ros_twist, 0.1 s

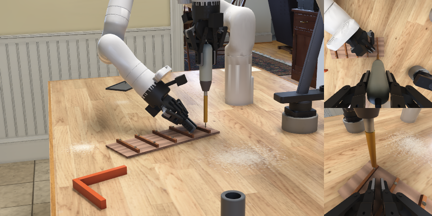R 321 -50 32, -64 37 -68, 50 87 0, 10. L 272 -32 225, 0 0 -100, -94 -35 0, 36. Camera 678 1230 450, -21 -94 -27, -97 22 -3

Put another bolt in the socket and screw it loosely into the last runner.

right_twist: {linear: {x: 0.000, y: 0.000, z: 0.000}, angular: {x: 0.00, y: 0.00, z: 0.00}}
right_gripper: {position: 0.010}
left_twist: {linear: {x: -0.007, y: -0.002, z: -0.006}, angular: {x: 0.00, y: 0.00, z: 0.00}}
left_gripper: {position: 0.026}
